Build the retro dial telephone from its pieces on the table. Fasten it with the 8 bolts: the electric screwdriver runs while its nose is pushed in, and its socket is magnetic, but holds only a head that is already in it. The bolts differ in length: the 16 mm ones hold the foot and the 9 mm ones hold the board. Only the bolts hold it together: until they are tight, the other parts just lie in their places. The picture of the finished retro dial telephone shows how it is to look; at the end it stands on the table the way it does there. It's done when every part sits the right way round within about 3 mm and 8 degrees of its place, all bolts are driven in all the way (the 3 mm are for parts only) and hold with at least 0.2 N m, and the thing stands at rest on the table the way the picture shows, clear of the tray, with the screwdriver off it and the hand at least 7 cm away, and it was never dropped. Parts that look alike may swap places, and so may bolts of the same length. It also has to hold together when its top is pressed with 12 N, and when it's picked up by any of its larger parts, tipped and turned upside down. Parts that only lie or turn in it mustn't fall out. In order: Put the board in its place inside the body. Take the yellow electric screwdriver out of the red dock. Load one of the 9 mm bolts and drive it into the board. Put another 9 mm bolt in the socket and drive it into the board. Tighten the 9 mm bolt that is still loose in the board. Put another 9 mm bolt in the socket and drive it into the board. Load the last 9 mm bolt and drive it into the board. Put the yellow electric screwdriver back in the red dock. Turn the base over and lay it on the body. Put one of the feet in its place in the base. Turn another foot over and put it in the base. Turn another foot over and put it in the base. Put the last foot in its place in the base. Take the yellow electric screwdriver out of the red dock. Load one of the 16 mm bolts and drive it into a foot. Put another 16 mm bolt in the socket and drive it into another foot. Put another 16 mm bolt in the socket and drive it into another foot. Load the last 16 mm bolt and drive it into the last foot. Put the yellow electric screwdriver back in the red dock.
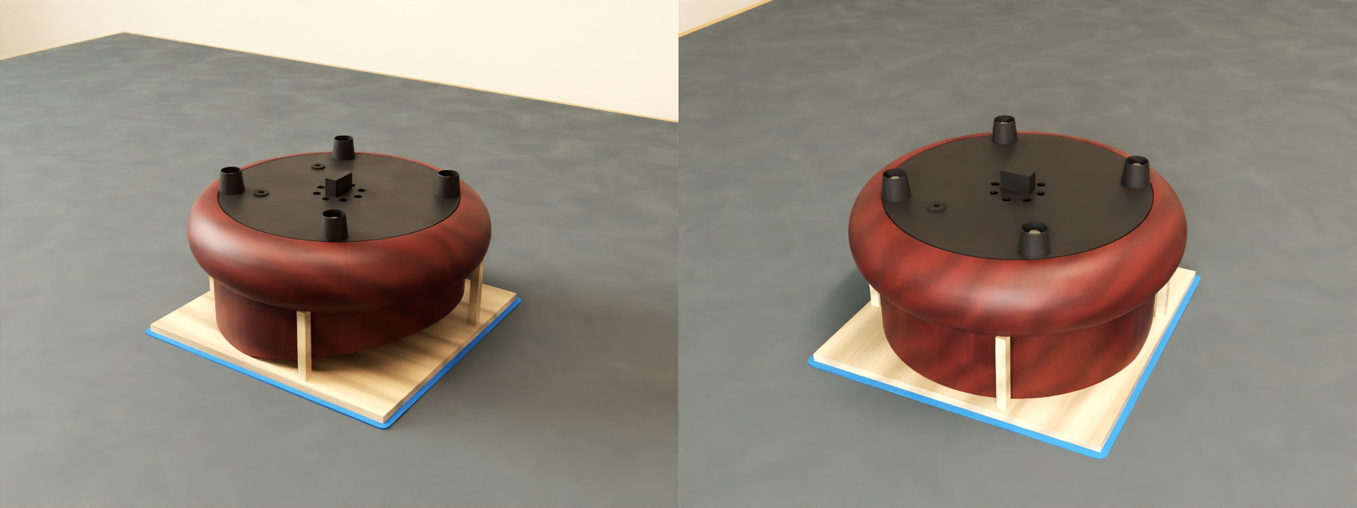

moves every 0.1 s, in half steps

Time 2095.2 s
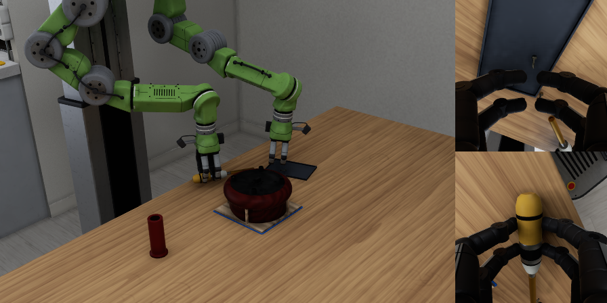C525 R479706656500600499473501596022t519480645i518518644m482518644r482480645e404626649 L533704672490599501487500401010t518513630i518487631m482487630r482513631e481620715

Ri499464480m499463479r499540476 L502506496499502493500
Ri499464480m499463479r499540475 L500510500
Ri499464479m499463479r499540475 L500506500501500498500
Ri499464479m499463479r499540475
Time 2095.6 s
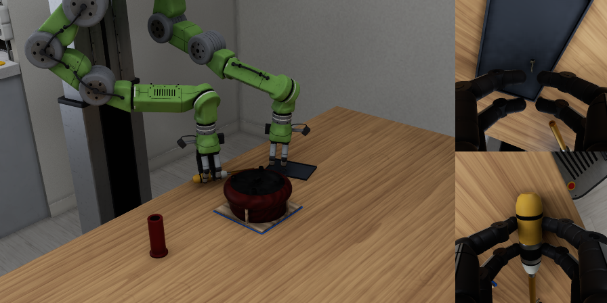C525 R479706655500600499473501596022t519480645i518518644m482518644r482480645e404626649 L534706672492600501487500401011t518513630i518487631m482487630r482513631e480620715

Ri499464480m499463479r499540476
Ri499464480m499463479r499540475
Ri499464480m499463479r499540475
Rm499463479r499540475
Rm499463479r499540475
Rm499463479r499540475 L499498502
Rm499463479r499540475
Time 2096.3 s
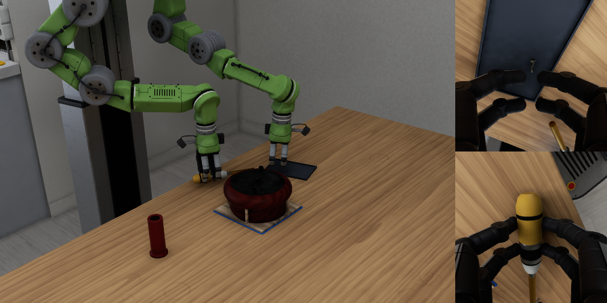C525 R479706655500600499473501596022t519480645i518518644m482518644r482480645e404626649 L534706672492600501487500401011t518513630i518487631m482487630r482513631e480621715

Rm499463479r499540475
Rt499526487m499463479
Rm499463479
Ri499464480m499463479
Ri499464480m499463479r499540476
Rt500527487i499464480m499463479r499540476
Ri499464480m499463479r499540476
Ri499464480m499463479
Ri499464480m499463479
Ri499464480m499463479
Ri499464480m499463479
Ri499464480m499463479
Ri499464480m499463479
Ri499464480m499463479
Ri499464480m499463479
Ri499464480m499463479
Ri499464480m499463479
Ri499464480m499463479
Ri499464480m499463479r499540476
Ri499464480m499463479r499540476
Ri499464480m499463479r499540476
Ri499464480m499463479r499540476
Ri499464480m499463479r499540476
Ri499464480m499463479r499540476
Ri499464480m499463479r499540476
Ri499464480m499463479r499540476
Ri499464480m499463479r499540476
Ri499464480m499463479r499540476
Ri499464480m499463479r499540476
Ri499464480m499463479r499540476
Ri499464480m499463479r499540476
Ri499464480m499463479r499540476
Ri499464480m499463479r499540476
Ri499464480m499463479r499540476
Ri499464480m499463479r499540476
Ri499464480m499463479r499540476
Ri499464480m499463479r499540476
Ri499464480m499463479r499540476
Ri499464480m499463479r499540476
Ri499464480m499463479r499540476
Ri499464480m499463479r499540476
Ri499464480m499463479r499540476
Ri499464480m499463479r499540476
Ri499464480m499463479r499540476
Ri499464480m499463479r499540476
Ri499464480m499463479r499540476
Ri499464480m499463479r499540476
Ri499464480m499463479r499540476
Ri499464480m499463479r499540476
Ri499464480m499463479r499540476
Ri499464480m499463479r499540476
Ri499464480m499463479r499540476
Ri499464480m499463479r499540476
Ri499464480m499463479r499540476
Ri499464480m499463479r499540476
Ri499464480m499463479r499540476
Ri499464480m499463479r499540476
Ri499464480m499463479r499540476
Ri499464480m499463479r499540476
Ri499464480m499463479r499540476
Ri499464480m499463479r499540476
Ri499464480m499463479r499540476
Ri499464480m499463479r499540476
Ri499464480m499463479r499540476
Ri499464480m499463479r499540476
Ri499464480m499463479r499540476
Ri499464480m499463479r499540476
Ri499464480m499463479r499540476
Ri499464480m499463479r499540476
Ri499464480m499463479r499540476
Ri499464480m499463479r499540476
Ri499464480m499463479r499540476
Ri499464480m499463479r499540476
Ri499464480m499463479r499540476
Ri499464480m499463479r499540476
Ri499464480m499463479r499540476
Ri499464480m499463479r499540476
Ri499464480m499463479r499540476
Ri499464480m499463479r499540476
Ri499464480m499463479r499540476
Ri499464480m499463479r499540476
Ri499464479m499463479r499540475
Ri499464479m499463479r499540475
Ri499464480m499463479r499540476
Ri499464480m499463479r499540476
Ri499464480m499463479r499540476
Ri499464480m499463479r499540476
Ri499464480m499463479r499540476
Ri499464479m499463479r499540475
Ri499464479m499463479r499540475
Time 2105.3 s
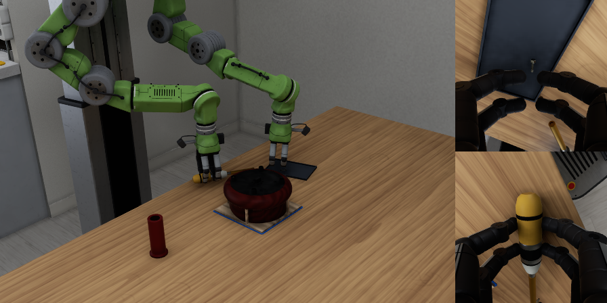C525 R479706655500600499473501596022t518480645i518518644m482518644r482480645e404626649 L534706672492600501487500401011t518513630i518487631m482487630r482513631e480621715

Ri499464480m499463479r499540476 L500506500498502499500
Ri499464480m499463479r499540476 L500516500498504499500
Ri499464480m499463479r499540476 L500524500500506500500
Ri499464480m499463479r499540476 L500528500500506500500
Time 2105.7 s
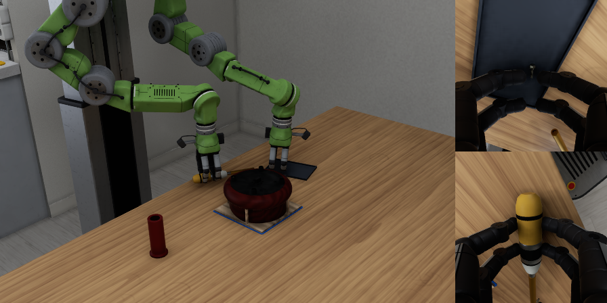C525 R479706655500600499473501596022t518480645i518518644m482518644r482480645e404626649 L534710671492600501483500401011t518513630i518487631m482487630r482513631e480622715

Ri499464479m499463479r499540475 L502520501
Ri499464479m499463479r499540475 L499510502
Ri499464480m499463479r499540476 L497502501
Ri499464480m499463479r499540476 L497500501
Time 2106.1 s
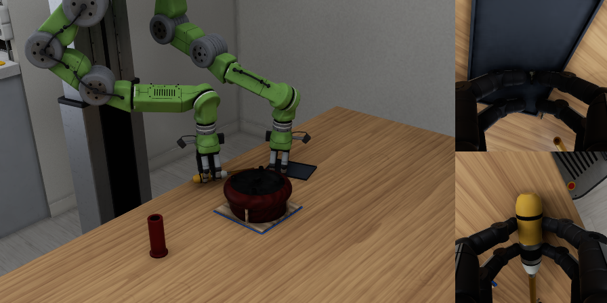C525 R479706655500600499473501596022t518480645i518518644m482518644r482480645e404626649 L534713672492600501482500402011t518513630i518487631m482487630r482513631e481623714

Ri499464480m499463479r499540476
Ri499464480m499463479r499540476
Ri499464479m499463479r499540475
Ri499464479m499463479r499540475
Ri499464480m499463479r499540476
Ri499464480m499463479r499540476 Li500499499
Ri499464480m499463479r499540476
Ri499464480m499463479r499540476 Li500499500
Ri499464479m499463479r499540475 L498502499
Ri499464479m499463479r499540475 L498504499
Ri499464480m499463479r499540476 L497504501i500501500r500502501
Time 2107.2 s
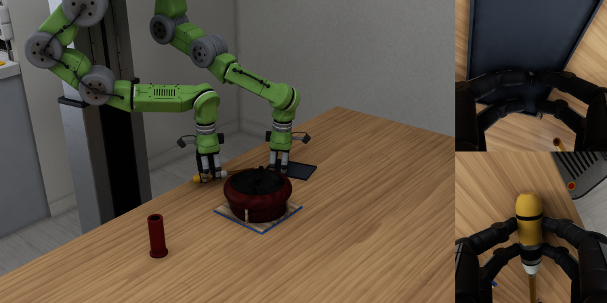C525 R479706655500600499473501596022t518480645i518518644m482518644r482480645e404626649 L534713671492600501482500402011t518513630i518486630m482487630r482513630e481623714

Ri499464480m499463479r499540476 L497506501
Ri499464480m499463479r499540476
Ri499464480m499463479r499540476 Lt500499501i500501501m500501500r500501502
Ri499464479m499463479r499540475 Lt500499500i500502500m500502499r500499500
Ri499464479m499463479r499540475 Lt500497499i500505498m500506498r500496499
Ri499464480m499463479r499540476
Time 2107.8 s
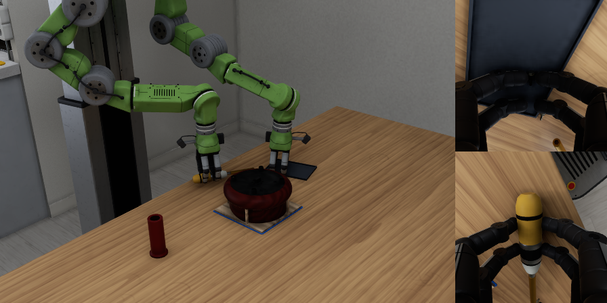C525 R479706655500600499473501596022t518480645i518518644m482518644r482480645e404626649 L534713671493600501482499402005t518511629i518490629m482490629r482510629e481623714

Ri499464480m499463479r499540476 Lt500498499m500504498r500496499
Ri499464480m499463479r499540476 Lt500498500i500502499m500503499
Ri499464480m499463479r499540476
Ri499464479m499463479r499540475 L497504503i500502500r500498500
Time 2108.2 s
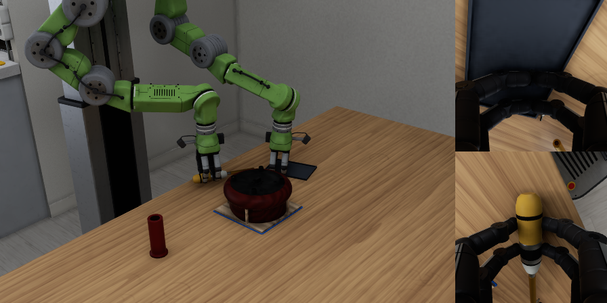C525 R479706655500600499473501596022t518480645i518518644m482518644r482480645e404626649 L534713671493600501482499402001t518509628i518492628m482493628r482508628e481623714

Ri499464479m499463479r499540475 Lt500498500i500502500m500502500
Ri499464480m499463479r499540476 L497506503i500502500r500498500
Ri499464480m499463479r499540476 Li500502500r500498500
Ri499464480m499463479r499540476 Lt500498500m500502499
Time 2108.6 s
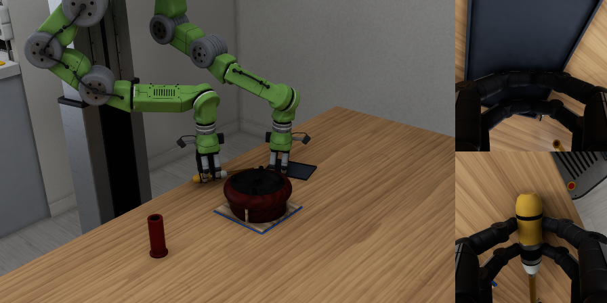C525 R479706655500600499473501596022t518480645i518518644m482518644r482480645e404626649 L534713671493600501482499402000t518508628i518493628m482494629r482507628e481623714

Ri499464480m499463479r499540476 Lr500498500
Ri499464479m499463479r499540475 Lm500503499
Ri499464479m499463479r499540475 Li500502499
Ri499464480m499463479r499540476 Lr500498499
Ri499464480m499463479r499540476
Ri499464480m499463479r499540476
Ri499464479m499463479r499540475
Ri499464479m499463479r499540475
Ri499464480m499463479r499540476
Ri499464480m499463479r499540476 Le511472490
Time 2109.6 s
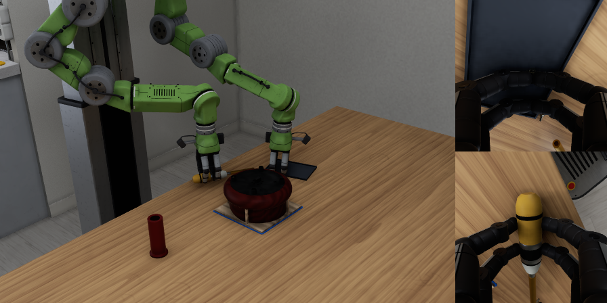C525 R479706655500600499473501596022t518480645i518518644m482518644r482480645e404626649 L534713671493600501482499402000t518508628i518493628m482494629r482507628e481623714

Ri499464480m499463479r499540476e500500500
Ri499464480m499463479r499540476 Le504490495
Ri499464479m499463479r499540475 Li500503500
Ri499464479m499463479r499540475
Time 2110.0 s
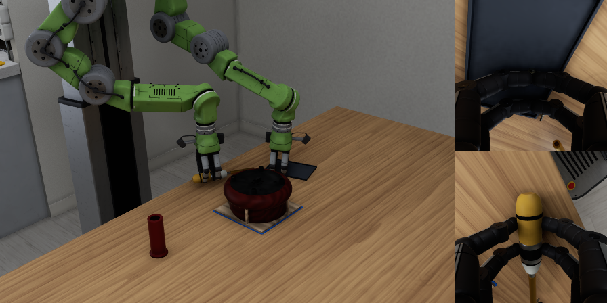C525 R479706655501600499473501596022t518480645i518518644m482518644r482480645e404626649 L534713671493600501482499402000t518507628i518493628m482494629r482507628e482619713

Ri499464480m499463479r499540476 Lt500498500i500504499m500504498r500497499
Ri499464480m499463479r499540476 Lt500497499i500505498r500496498
Ri499464480m499463479r499540476 Lt500496499m500505497r500495498
Ri499464479m499463479r499540475 Li500506497m500506497r500494497
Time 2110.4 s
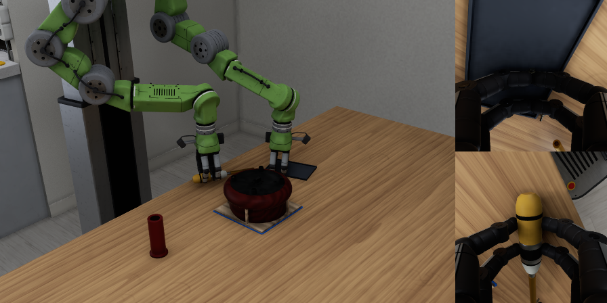C525 R479706655500600499473501596022t518480645i518518644m482518644r482480645e404626649 L534713671493600501482499402000t518507629i518493628m482494629r482506628e482619713

Ri499464479m499463479r499540475 Li500507497r500493497
Ri499464480m499463479r499540476 Lt500495498i500508496m500508496r500492496
Ri499464480m499463479r499540476 Lt500494498i500509496r500492496
Ri499464480m499463479r499540476 Lt500494497i500510495m500509495r500491495
Ri499464479m499463479r499540475 Lt500493497i500511494m500510494r500490495
Ri499464479m499463479r499540475 Lt500493496r500490494
Ri499464480m499463479r499540476
Ri499464480m499463479r499540476
Ri499464480m499463479r499540476
Ri499464479m499463479r499540475
Ri499464479m499463479r499540475
Ri499464480m499463479r499540476
Ri499464480m499463479r499540476 L497504503
Ri499464480m499463479r499540476 L497496501
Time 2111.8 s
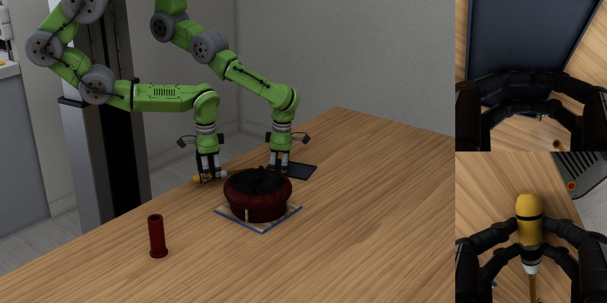C525 R479706655500600499473501596022t518480645i518518644m482518644r482480645e404626649 L534713671493600501482499402000t518507629i518493629m482494629r482505628e482619713

Ri499464480m499463479r499540476 L497486501501502503500e497502503
Ri499464479m499463479r499540475 L500478500500512500500
Ri499464479m499463479r499540475 L504478500498526499500i500511493
Ri499464480m499463479r499540476 L505484502497542501500
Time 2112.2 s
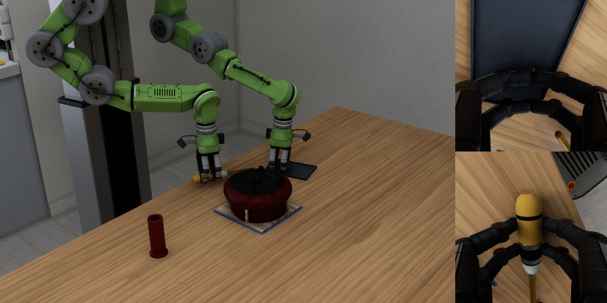C525 R479706655500600499473501596022t518480645i518518644m482518644r482480645e404626649 L535710671493600501473499404000t518506629i518493629m482494629r482505628e481619714

Ri499464480m499463479r499540476 L509492504496558500500
Ri499464480m499463479r499540476 L512496503494568499500
Ri499464479m499463479r499540475 L513498506495570498500
Ri499464479m499463479r499540475 L513500506496572498500
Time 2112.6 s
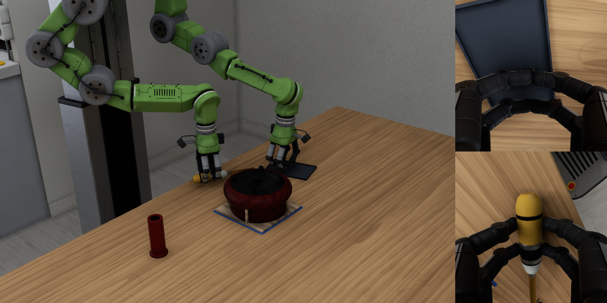C525 R479706655500600499473501596022t518480645i518518644m482518644r482480645e404626649 L538709672494600501431496428000t518506629i518493629m482494629r482505628e482621714

Ri499464480m499463479r499540476 L511500505496572498500
Ri499464480m499463479r499540476 L512498503495572498500
Ri499464480m499463479r499540476 L512498503496572498500
R504498502i499464479m499463479r499540475 L511498505496572498500
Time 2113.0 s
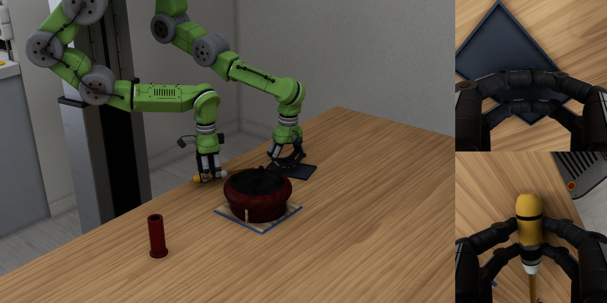C525 R479706655500600499473501596022t518480645i518518644m482518644r482480645e404626649 L541709672495600501403496476000t518506629i518493629m482494629r482505628e483622714

R510498502i499464479m499463479r499540475 L511500505496572498500
R518498504i499464480m499463479r499540476 L511500505496572498500
R529496504i499464480m499463479r499540476 L511498505497572497500
R537496506i499464480m499463479r499540476 L511498505497572497500
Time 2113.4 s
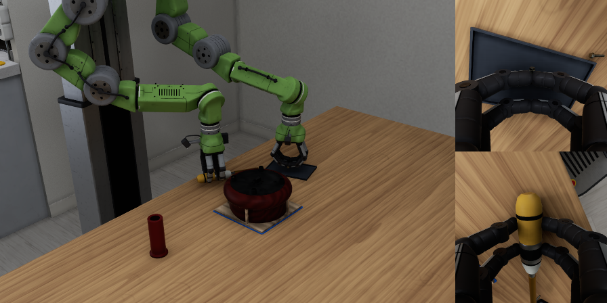C525 R483706656500600499473501596022t518480645i518518644m482518644r482480645e408627649 L543709673497600500405497531000t518506629i518494629m482494629r482505628e483624715

R542496510i499464480m499463479r499540476 L512500503498572499500
R544496509i499464479m499463479r499540475 L512500503498572499500
R547496508i499464479m499463479r499540475 L512498503499572497500
R547496508i499464480m499463479r499540476 L511498505499570497500
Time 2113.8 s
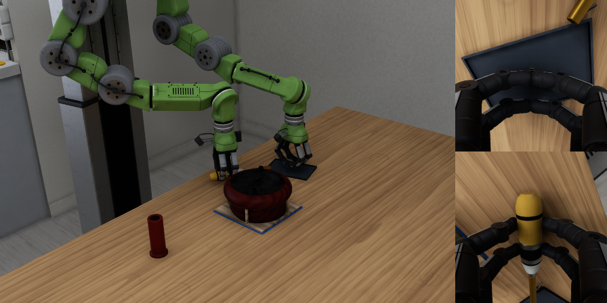C525 R493706658500600499473501596022t518480645i518518644m482518644r482480645e418627650 L546709674498600500435499576000t518506629i518494629m482494629r482505628e485626714

R546496510501500498500i499464480m499463479r499540476 L511498505499566497500
R542494508i499464480m499463479r499540476 L507500503499554497500
R536494507i499464480m499463479r499540476 L504498502501536498500
R526496505i499464479m499463479r499540475 L500498500500518500500
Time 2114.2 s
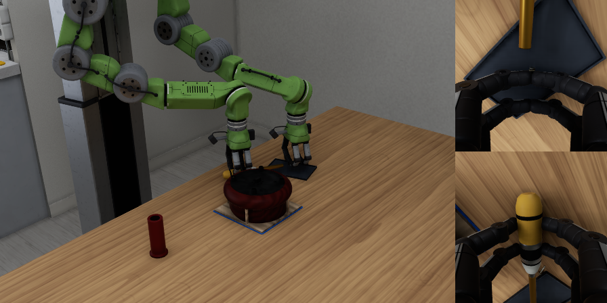C525 R503705660500600499473501596022t518480645i518518644m482518644r482480645e428626651 L549709675500600500471500596000t518506629i518494629m482494629r482505628e485627715

R515496505i499464479m499463479r499540475 L498498499500506500500
R507496503i499464480m499463479r499540476
Ri499464480m499463479r499540476 Li500512492
Ri499464480m499463479r499540476
Ri499464479m499463479r499540475
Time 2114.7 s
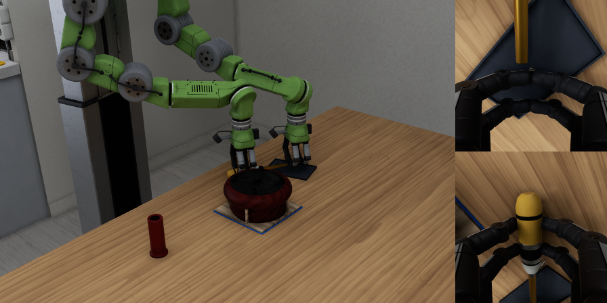C525 R506705660501600499473501596022t518480645i518518644m482518644r482480645e430626652 L548709675500600500473500596000t518507629i518494629m482494629r482505628e485627715

Ri499464479m499463479r499540475
Ri498464480m499463479r499540476
Ri498464480m499463479r499540476
Ri498464480m498463479r499540476
Ri498464479m498463479r499540475
Ri498464479m498463479r499540475
Ri498464480m498463479r499540476
Ri498464480m498463479r499540476
Ri498464480m498463479r499540476
Ri498464480m498463479r499540476 Lt500494497
Ri498464479m498463479r499540475
Ri498464479m498463479r499540475
Ri498464480m498463479r499540476 L498498499500502500500
Ri498464480m498463479r499540476
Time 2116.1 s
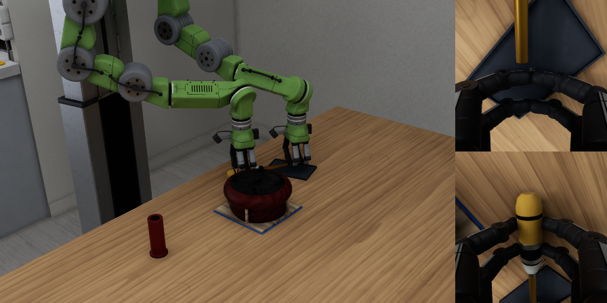C525 R506705660501600499473501596022t518480645i518518644m482518644r482480645e430626652 L549709674500600500474500597000t518507629i518494629m482494629r482505628e485627714

Ri498464480m498463479r499540476
Ri498464479m498463479r498540475
Ri498464479m498463479r498540475
Ri498464480m498463479r498540476
Ri498464480m498463479r498540476
Ri498464480m498463479r498540476
Ri498464480m498463479r498540476
Ri498464479m498463479r498540475
Ri498464479m498463479r498540475
Ri498464480m498463479r498540476
Ri498464480m498463479r498540476
Ri498464480m498463479r498540476
Ri498464479m498463479r498540475
Ri498464479m498463479r498540475
Ri498464480m498463479r498540476
Ri498464480m498463479r498540476
Ri498464480m498463479r498540476
Ri498464480m498463479r498540476
Ri498464479m498463479r498540475
Ri498464479m498463479r498540475
Ri498464480m498463479r498540476
Ri498464480m498463479r498540476
Ri498464480m498463479r498540476
Ri498464480m498463479r498540476
Ri498464479m498463479r498540475
Ri498464479m498463479r498540475
Ri498464480m498463479r498540476
Ri498464480m498463479r498540476
Ri498464480m498463479r498540476
Ri498464479m498463479r498540475
Ri498464479m498463479r498540475
Ri498464480m498463479r498540476
Ri498464480m498463479r498540476
Ri498464480m498463479r498540476
Ri498464480m498463479r498540476
Ri498464479m498463479r498540475
Ri498464479m498463479r498540475
Ri498464480m498463479r498540476
Ri498464480m498463479r498540476
Ri498464480m498463479r498540476 Li499512491
Ri498464479m498463479r498540475
Ri498464479m498463479r498540475
Ri498464480m498463479r498540476
Rt501527487i498464480m498463479r498540476
Ri498464480m498463479r498540476
Ri498464479m498463479r498540475
Ri498464479m498463479r498540475
Ri498464479m498463479r498540475
Ri498464479m498463479r498540475
Ri498464479m498463479r498540475
Ri498464479m498463479r498540475
Ri498464479m498463479r498540475 Li499512491
Ri498464479m498463479r499540475 Li499512491
Rt499526487i499464479m499463479r499540475 Li499512491
Ri499464479m499463479r499540475 Li499512491
Ri499464479m499463479r499540475 Li499512491
Ri499464480m499463479r499540476 Li499512491
Ri499464480m499463479r499540476 Li499512491
Ri499464480m499463479r499540476
Ri499464479m499463479r499540475
Ri499464479m499463479r499540475
Ri499464480m499463479r499540476
Ri499464480m499463479r499540476 L498498499
Ri499464480m499463479r499540476 L498496495
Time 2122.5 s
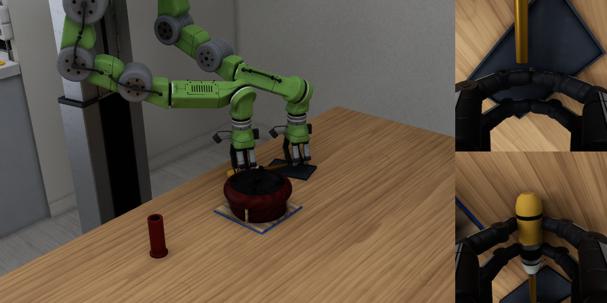C525 R506705660501600499473501596022t519480645i518518644m482518644r482480645e430626652 L549709674500600500474500597000t518507629i518494629m482494629r482505628e485627714

Ri499464479m499463479r499540475 L500494489
Ri499464479m499463479r499540475 L499494488t500494497
Ri499464480m499463479r499540476 L495496491
Ri499464480m499463479r499540476 L495496496
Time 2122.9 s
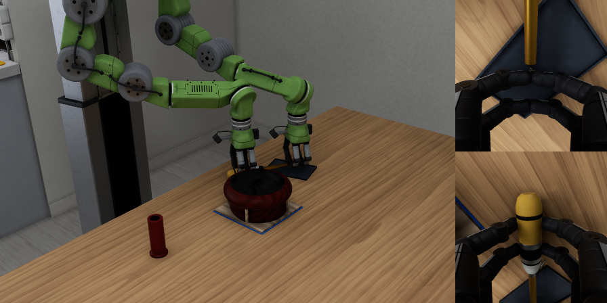C525 R506705660501600499473501596022t519480645i518518644m482518644r482480645e430626652 L549708672500600500474500597000t518506629i518494629m482494629r482505628e486626713

Ri499464480m499463479r499540476 L495496498
Ri499464479m499463479r499540475 L494498499
Ri499464479m499463479r499540475 L494498499
Ri499464480m499463479r499540476 L492498499
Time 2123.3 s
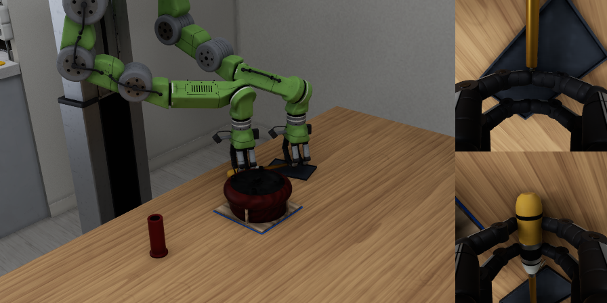C525 R506705660501600499473501596022t519480645i518518644m482518644r482480645e430626652 L548708672500600500474500597000t518506629i518494629m482494629r482505628e485626713

Ri499464480m499463479r499540476 L490498498
Ri499464480m499463479r499540476 L490498498
Ri499464479m499463479r499540475 L489500500
R502496501i499464479m499463479r499540475 L489500500i499512490
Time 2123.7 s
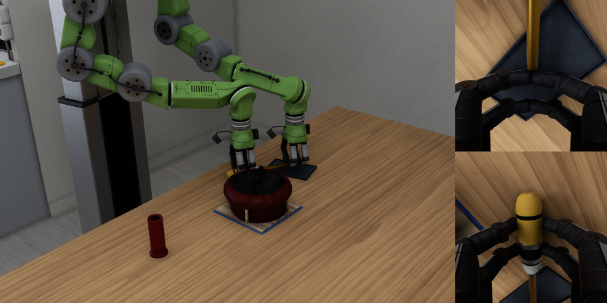C525 R505706660500600499473501596022t519480645i518518644m482518644r482480645e430626652 L547708671500600500474500597000t518506629i518493629m482494629r482505628e484626714

Ri499464480m499463479r499540476 L488500497i499513490
Ri499464480m499463479r499540476 L488500497i499513490
Ri499464480m499463479r499540476 L489500500i499513490
Ri499464479m499463479r499540475 Li499513490
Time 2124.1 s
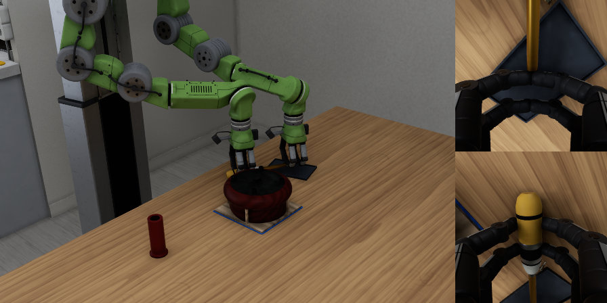C525 R505706660500600499473501596022t519480645i518518644m482518644r482480645e430626652 L546708671500600500474500597000t518506629i518493630m482494629r482505628e484626714

Ri499464480m499463479r499540476 Li499513490
Ri499464480m499463479r499540476 Li499512490
Ri499464480m499463479r499540476 Lt500496498i499509493m500508495r500493496
Ri499464479m499463479r499540475 L496500500t500499499i500503498m500502499r500498499
Ri499464479m499463479r499540475 L497500501t500501500i500499500m500499500r500501500
R502494501i499464479m499463479r499540475 L497500501t500502500i500498500m500499500r500501500
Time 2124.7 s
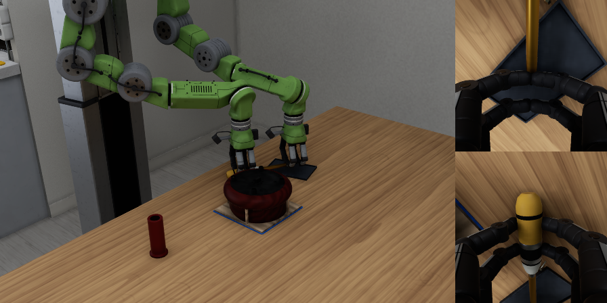C525 R505706660500600499473501596022t519480645i518518644m482518644r482480645e430626652 L546708671500600500474500597000t518507629i518493630m482494629r482506629e484626714

R498494499i499464480m499463479r499540476 Lt500502500m500499500r500501500
R492496499i499464480m499463479r499540476
R486498498i499464480m499463479r499540476 Li500499500
R482498496i499464480m499463479r499540476 Li500499500m500499500r500501500
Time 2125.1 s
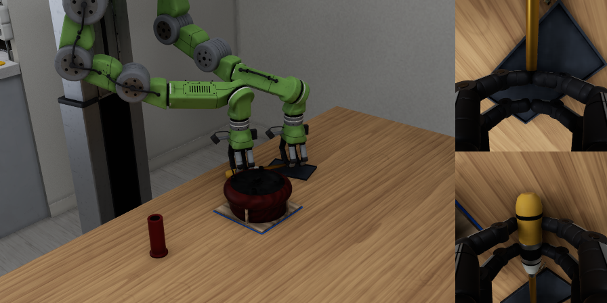C525 R504705660501600499473501596022t519480645i518518644m482518644r482480645e428626652 L546708671500600500474500597001t518508629i518492630m482492630r482508629e484626714

R483496494i499464480m499463479r499540476 Lt500501501i500499501m500498501
R483498494i499464479m499463479r499540475 Li500499501r500502501
R486498496i499464479m499463479r499540475 Li500499501
R488498497i499464480m499463479r499540476 Lm500499500
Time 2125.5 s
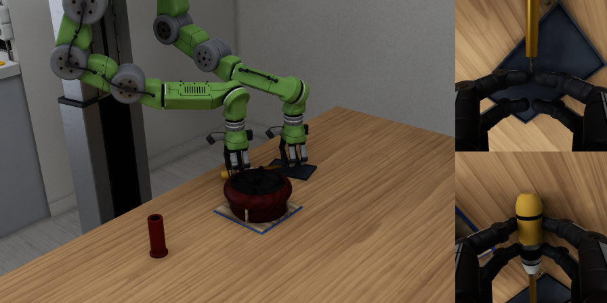C525 R501705659501600499473501596022t519480645i518518644m482518644r482480645e425627651 L546708671500600500474500597003t518509630i518491630m482491630r482509630e484626714

R490498498i499464480m499463479r499540476 Lt500501500i500499500m500499500r500501501
Ri499464480m499463479r499540476
Ri499464480m499463479r499540476
Ri499464480m499463479r499540476
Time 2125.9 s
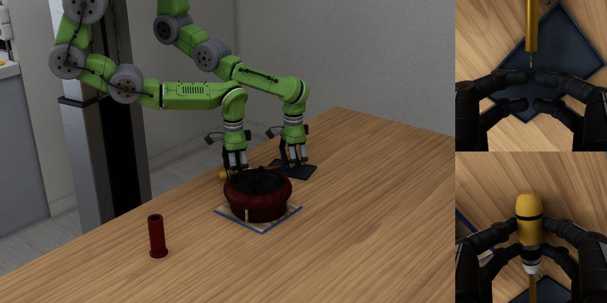C525 R500705658501600499473501596022t519480645i518518644m482518644r482480645e424627651 L546708671500600500474500597004t518510630i518490630m482490630r482510631e484626714

Ri499464479m499463479r499540475
Ri499464479m499463479r499540475
Ri499464480m499463479r499540476
Ri499464480m499463479r499540476
Ri499464480m499463479r499540476
Ri499464480m499463479r499540476
Ri499464480m499463479r499540476
Ri499464480m499463479r499540476
